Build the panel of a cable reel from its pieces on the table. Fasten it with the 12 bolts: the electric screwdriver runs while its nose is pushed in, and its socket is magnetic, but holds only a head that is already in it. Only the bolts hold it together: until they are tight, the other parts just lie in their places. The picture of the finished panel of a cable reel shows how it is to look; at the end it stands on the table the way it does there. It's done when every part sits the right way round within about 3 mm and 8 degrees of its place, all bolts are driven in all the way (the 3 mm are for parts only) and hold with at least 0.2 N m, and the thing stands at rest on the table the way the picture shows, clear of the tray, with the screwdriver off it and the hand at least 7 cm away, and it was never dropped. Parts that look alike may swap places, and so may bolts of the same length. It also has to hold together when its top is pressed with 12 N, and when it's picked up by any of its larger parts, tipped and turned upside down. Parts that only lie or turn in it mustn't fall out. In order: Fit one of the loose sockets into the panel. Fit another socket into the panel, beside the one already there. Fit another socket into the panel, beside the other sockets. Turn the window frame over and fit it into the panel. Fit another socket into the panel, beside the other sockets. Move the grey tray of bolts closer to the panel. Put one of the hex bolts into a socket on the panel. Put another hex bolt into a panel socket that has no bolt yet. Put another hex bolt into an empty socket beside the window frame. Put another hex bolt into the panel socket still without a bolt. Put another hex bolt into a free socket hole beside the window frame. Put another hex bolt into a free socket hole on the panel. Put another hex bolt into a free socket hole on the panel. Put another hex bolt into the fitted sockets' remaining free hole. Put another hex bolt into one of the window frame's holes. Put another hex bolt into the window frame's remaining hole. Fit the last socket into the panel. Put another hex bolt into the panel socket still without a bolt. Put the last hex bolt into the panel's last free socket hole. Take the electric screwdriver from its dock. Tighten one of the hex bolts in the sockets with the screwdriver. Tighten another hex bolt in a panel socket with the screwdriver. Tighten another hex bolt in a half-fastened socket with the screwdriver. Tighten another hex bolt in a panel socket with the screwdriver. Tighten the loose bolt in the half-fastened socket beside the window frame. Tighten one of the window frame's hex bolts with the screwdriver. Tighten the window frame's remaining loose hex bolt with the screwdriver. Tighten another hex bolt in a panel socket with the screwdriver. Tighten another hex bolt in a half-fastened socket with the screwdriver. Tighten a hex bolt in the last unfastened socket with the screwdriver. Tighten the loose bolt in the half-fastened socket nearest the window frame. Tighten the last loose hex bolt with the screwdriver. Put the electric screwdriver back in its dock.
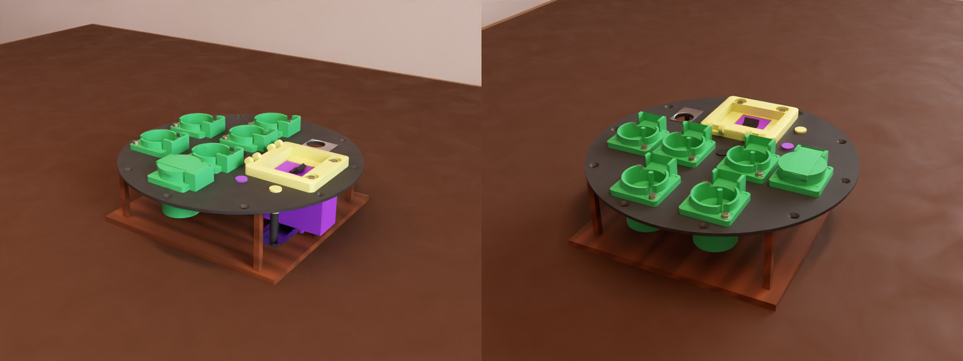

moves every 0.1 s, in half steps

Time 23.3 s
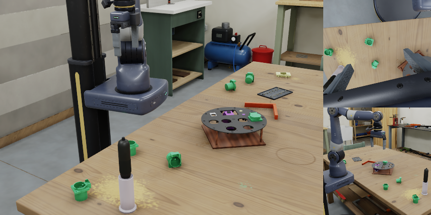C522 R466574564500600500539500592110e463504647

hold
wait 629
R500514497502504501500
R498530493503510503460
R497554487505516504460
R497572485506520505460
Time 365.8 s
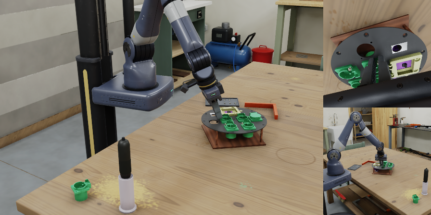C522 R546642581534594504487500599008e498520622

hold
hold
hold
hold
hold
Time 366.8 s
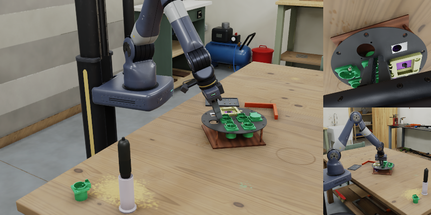C522 R546642581534594504487500599008e498520622

hold
hold
hold
hold
hold
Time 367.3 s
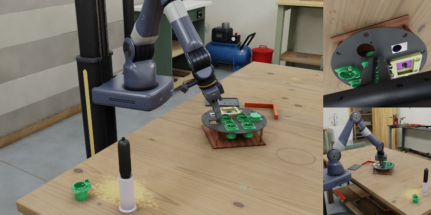C522 R546642581534594504487500599008e498520622

hold
hold
hold
hold
hold
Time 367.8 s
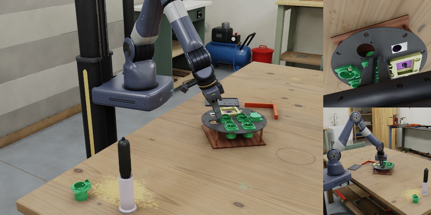C522 R546642581534594504487500599008e498520622

hold
hold
hold
hold
hold
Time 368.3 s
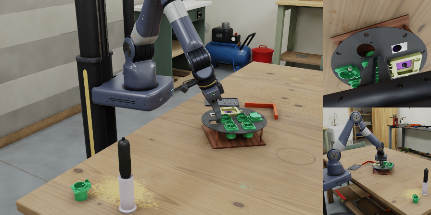C522 R546642581534594504487500599008e498520622

hold
hold
hold
hold
hold
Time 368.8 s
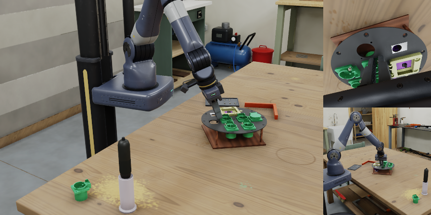C522 R546642581534594504487500599008e498520622

hold
hold
hold
hold
hold
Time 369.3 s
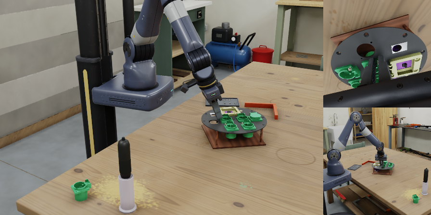C522 R546642581534594504487500599008e498520622

hold
hold
hold
hold
hold
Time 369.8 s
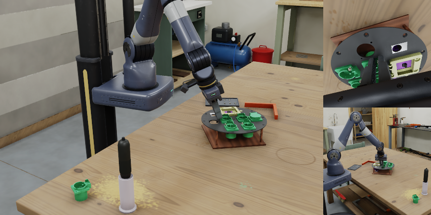C522 R546642581534594504487500599008e498520622

hold
hold
hold
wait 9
R499490504497498500500
R502476513494496500500
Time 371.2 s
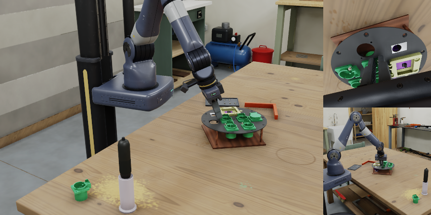C522 R546641582533594504486501599008e497519623

R510472532485488503505
R519480555471478507500
R523490569463472510500
R525494573460470511497
R522496563465474510500
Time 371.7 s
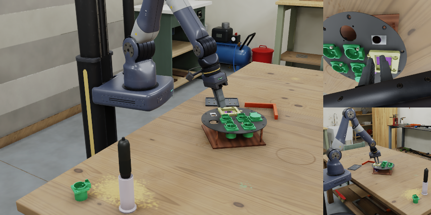C522 R551637596528595484466525591013e498512639

R520496551473478511500
R515498541477482509500
R513500537481486507500
R516500540479484509500
R516500543477482512500
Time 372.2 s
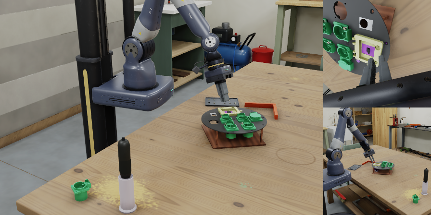C522 R556636608524591467448541575010e501511649

R520500556472478518500
R526500569464474522500
R532500580458470525500
R531500581460472529500
R530500583460472532500
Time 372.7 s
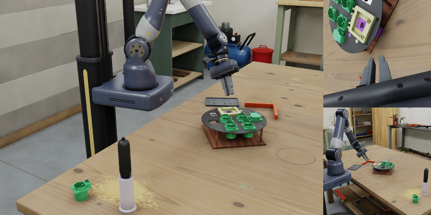C522 R563636627516580442423547544010e513515663

R530502585460472535500
R531506581462474536500
R530514580462478536500
R526528574465480536500
R521544565470484532500
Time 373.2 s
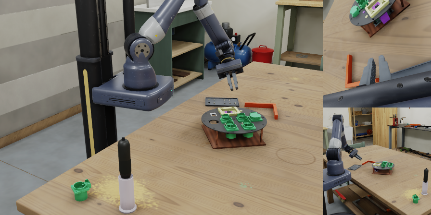C522 R572639650509559420404527509010e530530685

R515552544479490524500
R508554525487494515500
R504548511495496506500
R500538506499498502500
R499524502500500500500
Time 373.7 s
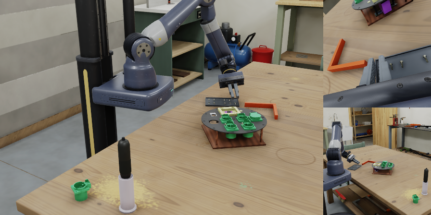C522 R574652657506550414401514501010e540545695

hold
hold
hold
hold
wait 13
R498500499
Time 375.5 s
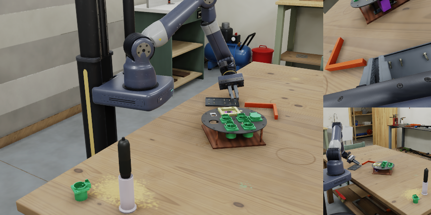C522 R574654657506550414401515501010e541546696

R498504499
R500508500
R499508502
R497508500
R498508499
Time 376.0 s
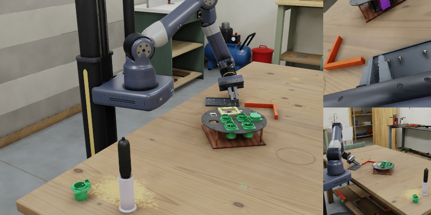C522 R574656657506550414401515501010e541548696

R498506499
R498504499
R498502499
hold
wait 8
R498498499500500500497
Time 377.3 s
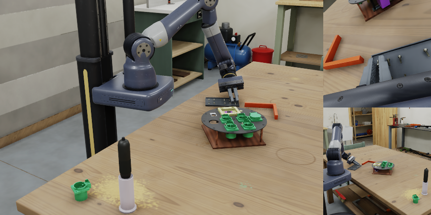C522 R574657657506550414401515501010e542549696

R498498499500500500497
R497500500500500500497
hold
hold
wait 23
R498498499
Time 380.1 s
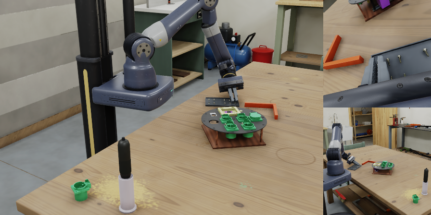C522 R574657657506550413401514501006e542549696

R500486497
R501468496503500500500
R500450482510500501500
R497440463516498503500
R495444444525498505500
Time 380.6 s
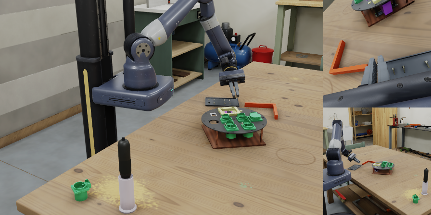C522 R574647653506555417401513501006e537538690

R495454428535498506500
R496466418539498507500
R497476417539496507500
R497482414540496505500
R495486412540496505500
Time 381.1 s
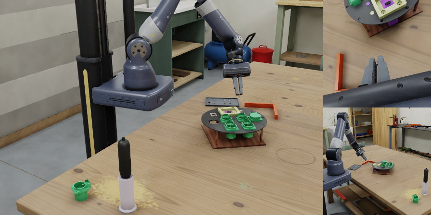C522 R574639632504581442400506502006e524522666

R496488418539496507500
R496488424537496505500
R496488424536496504500
R496488424536496504500
R498488422536494504500
